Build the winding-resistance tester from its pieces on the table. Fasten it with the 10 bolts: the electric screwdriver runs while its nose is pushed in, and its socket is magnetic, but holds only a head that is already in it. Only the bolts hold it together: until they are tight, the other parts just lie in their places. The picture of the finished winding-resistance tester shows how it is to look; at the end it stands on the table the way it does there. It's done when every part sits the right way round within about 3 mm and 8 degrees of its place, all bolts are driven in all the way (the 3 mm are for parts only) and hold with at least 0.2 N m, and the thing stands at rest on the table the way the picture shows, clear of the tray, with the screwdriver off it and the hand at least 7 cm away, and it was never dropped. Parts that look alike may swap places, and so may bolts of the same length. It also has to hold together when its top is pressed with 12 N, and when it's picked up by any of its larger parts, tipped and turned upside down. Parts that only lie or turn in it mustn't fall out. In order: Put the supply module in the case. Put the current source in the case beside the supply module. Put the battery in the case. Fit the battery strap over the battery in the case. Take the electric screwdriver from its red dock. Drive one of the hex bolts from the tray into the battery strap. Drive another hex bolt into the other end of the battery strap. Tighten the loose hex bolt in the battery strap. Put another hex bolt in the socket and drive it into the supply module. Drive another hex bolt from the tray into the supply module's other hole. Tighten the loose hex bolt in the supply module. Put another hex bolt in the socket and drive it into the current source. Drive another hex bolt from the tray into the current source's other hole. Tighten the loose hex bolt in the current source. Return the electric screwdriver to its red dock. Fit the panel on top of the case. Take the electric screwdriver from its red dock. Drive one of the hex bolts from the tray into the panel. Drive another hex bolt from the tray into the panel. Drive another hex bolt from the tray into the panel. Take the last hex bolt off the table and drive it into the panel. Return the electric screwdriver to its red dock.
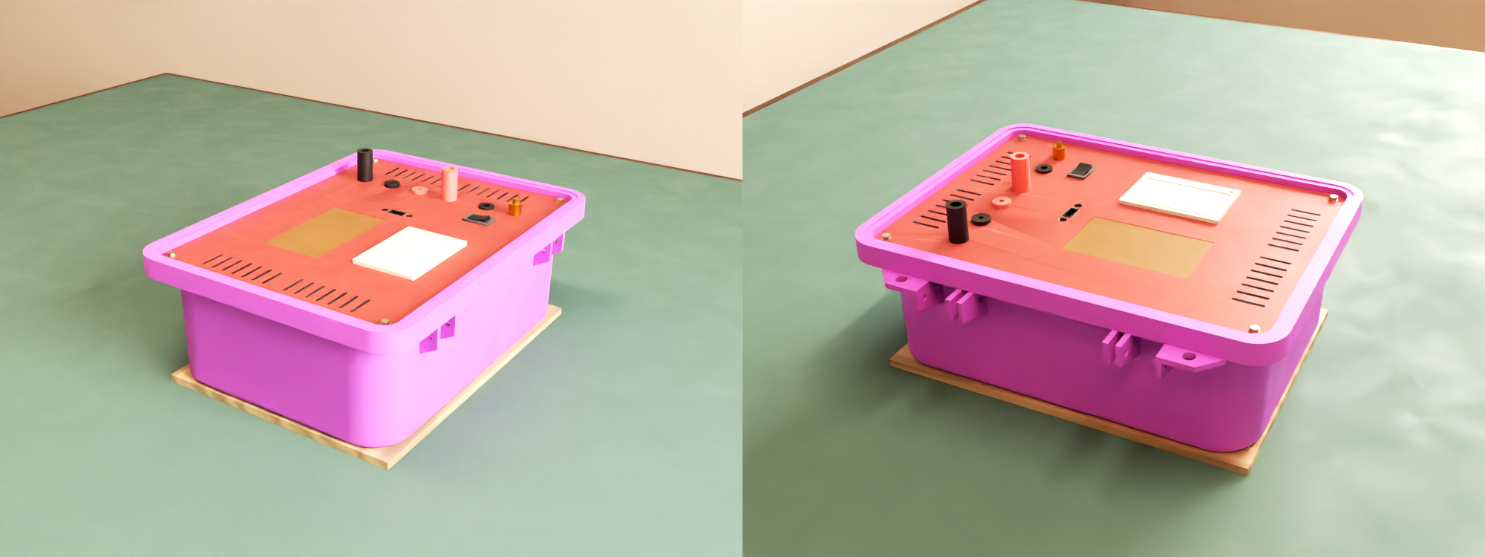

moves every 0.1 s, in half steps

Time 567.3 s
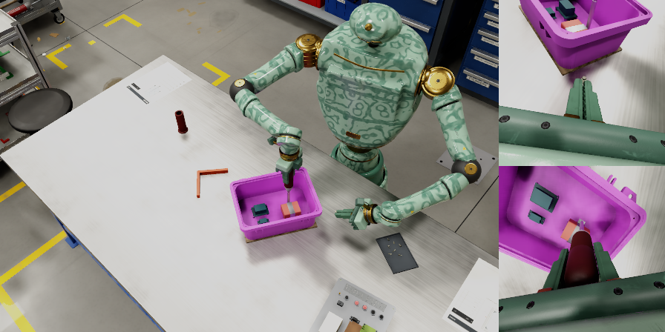C550 R514833515499600500554500584035e474778575 L558860492425554539547500588002e662809498

R500500497
R504500499
R504500501
R504500504
R500500506
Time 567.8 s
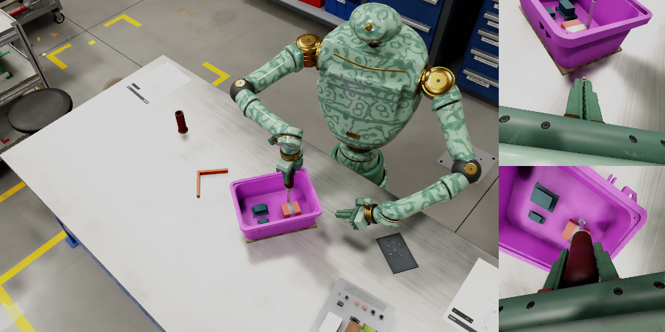C550 R515833515498600500554501584035e475777574 L558860492425554539547500588002e662809498

R499500504
R497500503
R497500500
R499500499
R501500499
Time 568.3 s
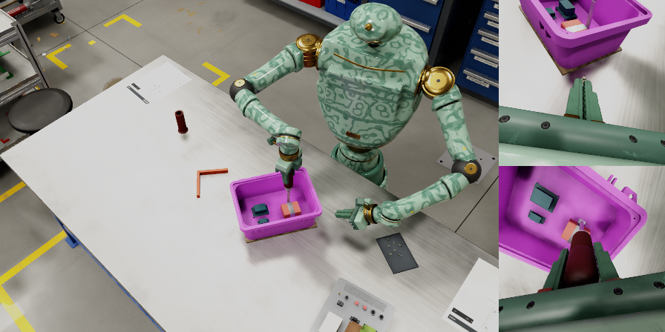C550 R514833515499600500554500584035e474778575 L558860492425554539547500588002e662809498

hold
R501500501
R500502503
R500504503
R501506501
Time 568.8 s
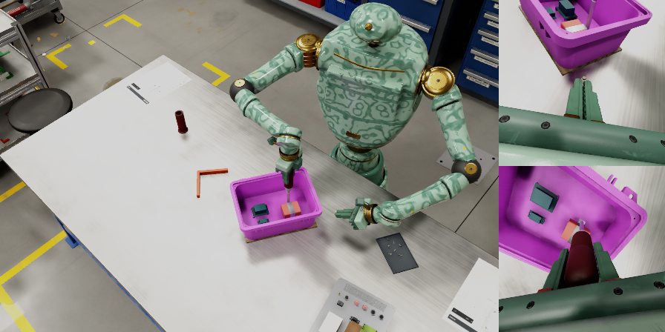C550 R514833515499600500554501584035e474778575 L558860493425554539547500588002e662809498

R500506500
R500506500
R501506501
hold
R501506501
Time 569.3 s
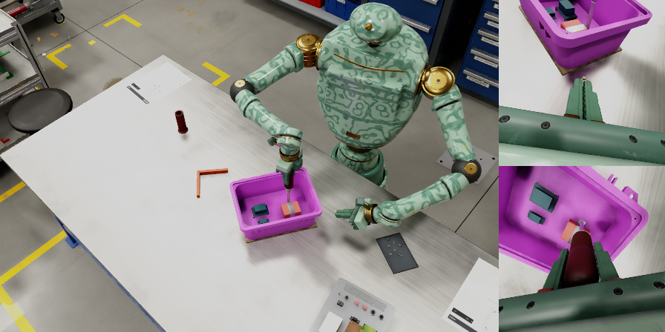C550 R514834515499600500554501584035e474778575 L558860493425554539547500588002e662809498

hold
hold
R501506501
hold
hold
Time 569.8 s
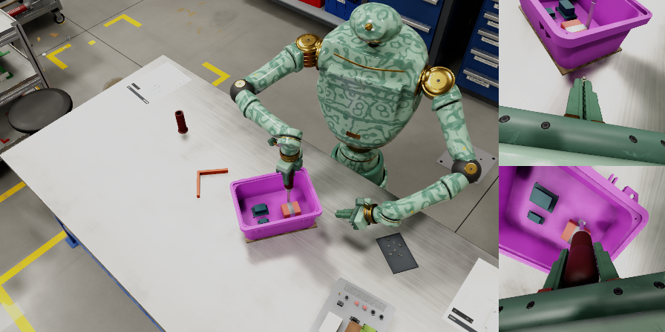C550 R514834515499600500554501584035e474778575 L558860493425554539547500588002e662809498

R500506503
hold
hold
R500506500
R500508500
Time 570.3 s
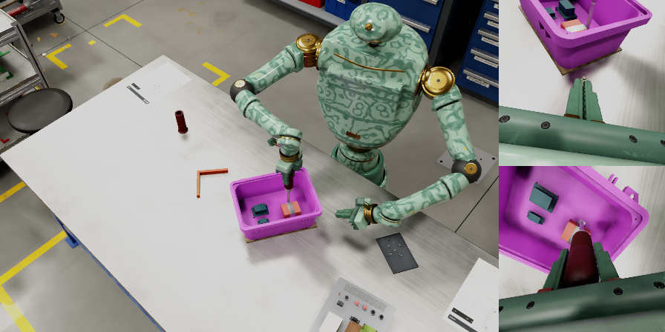C550 R514834515499600500554501584035e474779575 L558860493425554539547500588002e662809498

hold
hold
hold
hold
hold
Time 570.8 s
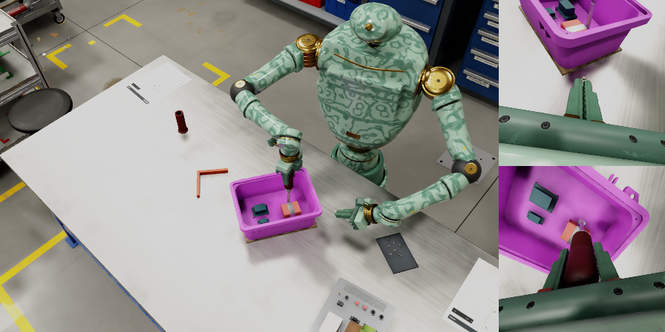C550 R514835515499600500554501584035e474779575 L558860493425554539547500588002e662809498

hold
hold
hold
hold
hold
hold
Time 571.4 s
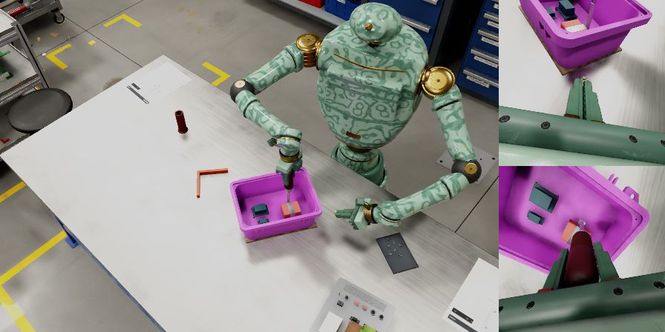C550 R514835515499600500554501584035e474779575 L558860493425554539547500588002e662809498

hold
hold
hold
hold
hold
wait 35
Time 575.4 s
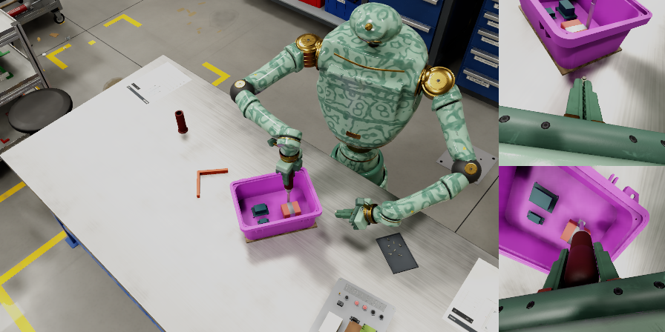C550 R514835515499600500554501584035e474779575 L558860493425554539547500588002e662809498

hold
hold
hold
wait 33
R500504503
R501500501
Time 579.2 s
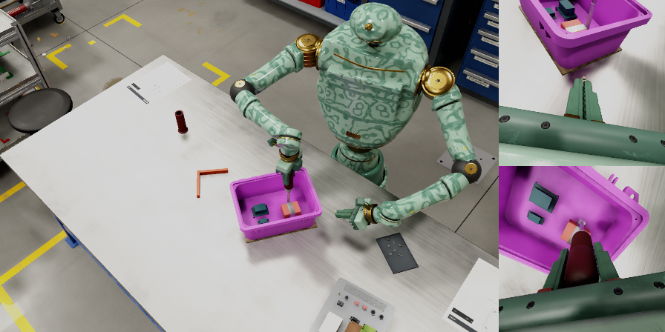C550 R514834515499600500554501584035e474779575 L558860493425554539547500588002e662809498

R500492500
R500482500
R501464501
R501446501
R500436500
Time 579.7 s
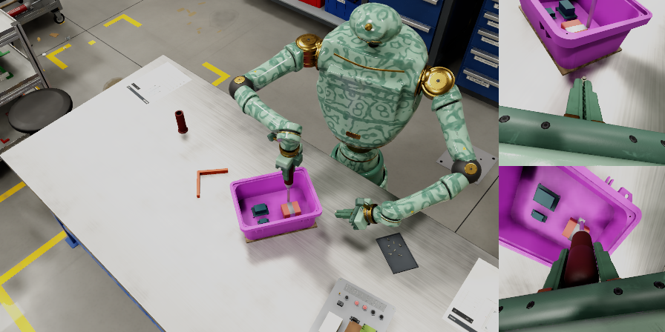C550 R514826515499600500554500584035e474774575 L558859492425554539547500588002e662808498

R499428499
R501426499
R504426499499498499500
R513430496499494499500
R521436490497486497500
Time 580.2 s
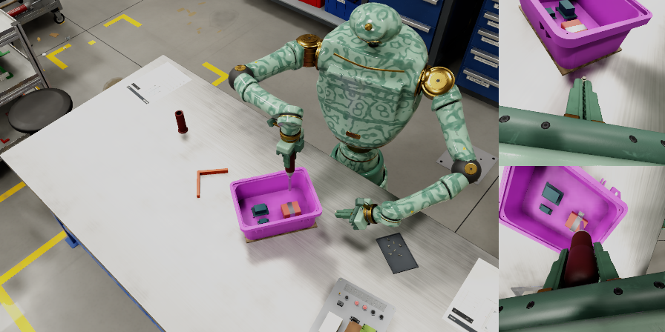C550 R516807514500600500551500586035e475762574 L558860492425554539547500588002e662809498

R539446479496476493500
R554460470493468490500
R570476463490462490500
R580490462489460491500
R583500462487460490500e542536454
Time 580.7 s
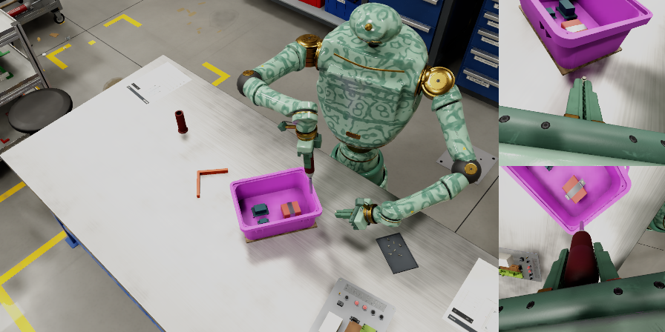C550 R533800505509599494521504598035e483761564 L558860492425554539547500588002e662808498

R578510463487460490500
R566524470489466491500
R550534477492476494500
R533540485494486497500
R518538493496494499500
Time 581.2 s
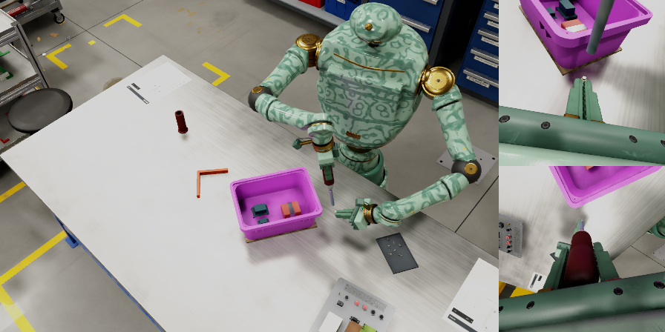C550 R547809498517598490498510599035e492772556 L558860492425554539547500588002e662808498

R509528497
R504516499
R501506501
hold
hold
hold
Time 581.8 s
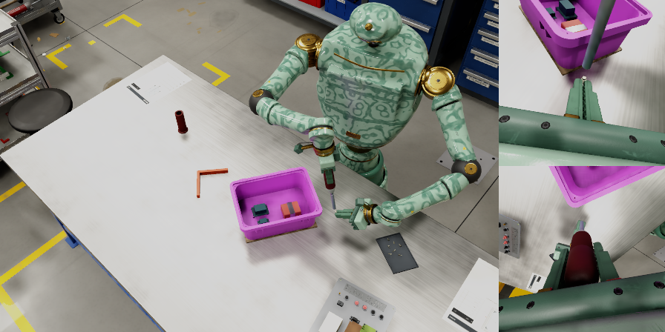C550 R548812497517598489498511599035e492776556 L558860492425554539547500588002e662808498

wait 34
R503498500
R506502497
R509504497500500497500
R509502497
R509502497
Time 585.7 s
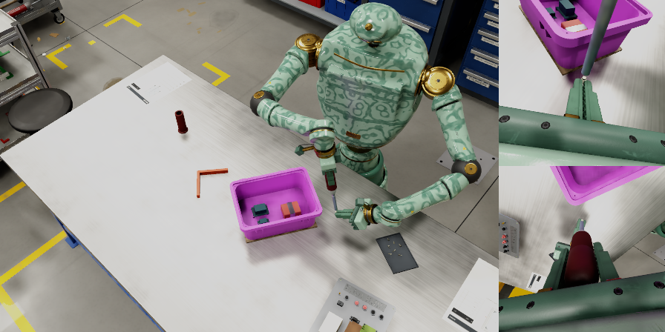C550 R549813496518598490498511599035e493777556 L558860492425554539547500588002e662808498

R506504500
R503506503
R499506504
R496504504
R497504503
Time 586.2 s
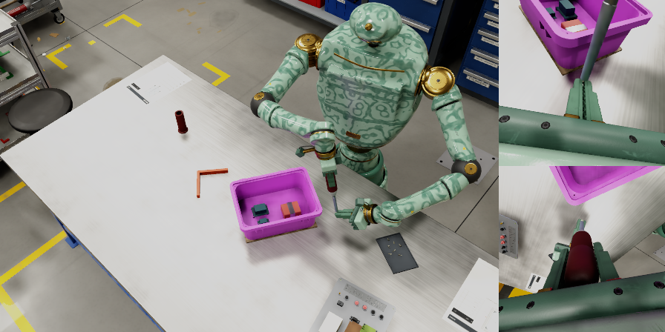C550 R549816497518598489498511599035e493778556 L558860492425554539547500588002e662808498

R499502504 L501498501
R499500504
R499500504
R501496501
hold
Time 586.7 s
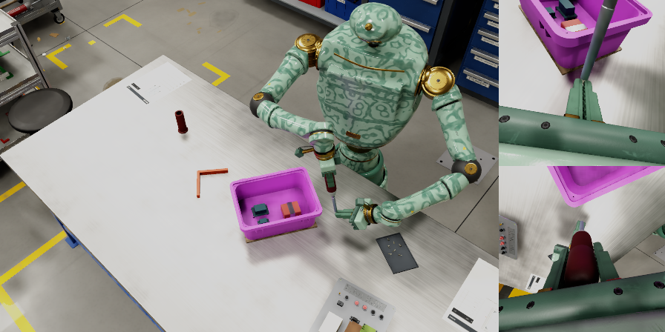C550 R549816497519598489498511599035e493779556 L558860492425554539547500588002e662808498

hold
L501498501
hold
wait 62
R499500499
hold
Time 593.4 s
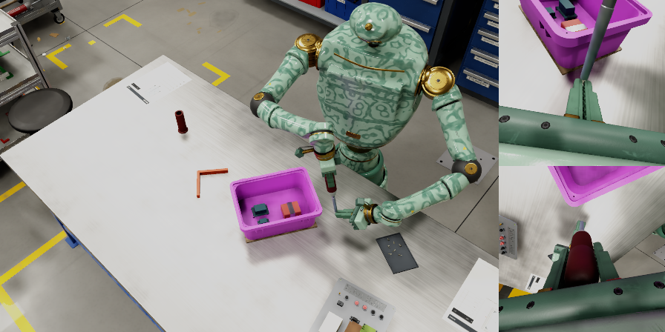C550 R549816497519598490498510599035e493779556 L558860492425554539547500588002e662808498

R501500499500500500500
R506498500
R506500503
R503500506
R497500506
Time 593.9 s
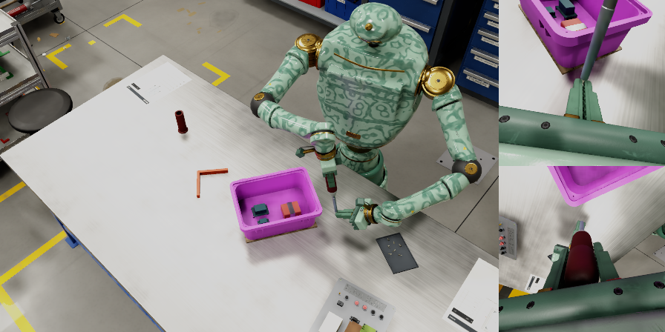C550 R549817497518598490498511599035e493778556 L558860492426554539547500588002e662808498

R496500501
R499500499
R501498496
R503498500
R503498503497492500500
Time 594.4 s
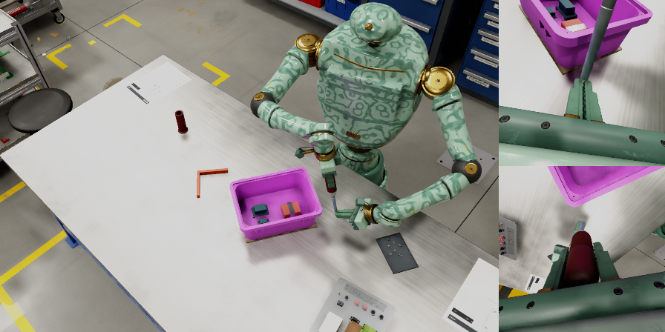C550 R549816497519598490498510599035e493778556 L558860492426554539547500588002e662808498

R501500504491466503500
R500500503489440505500
R500500503484428507500
R501498504484426507500
R500498503484424507500
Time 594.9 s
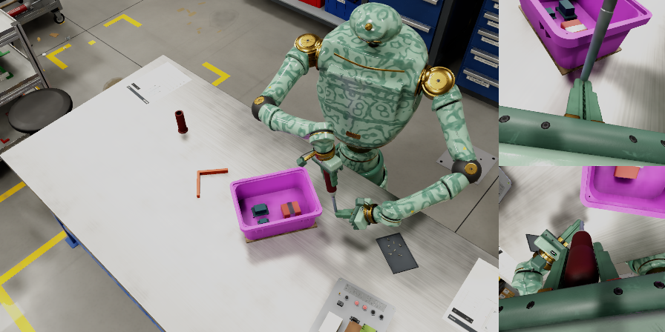C550 R549817497519598489442520579035e494783556 L558859493425554539547500588002e662808498

R500498503484424507500
R500498503484426507500e511526500
R500498503487434507500
R501498501493460504500
hold
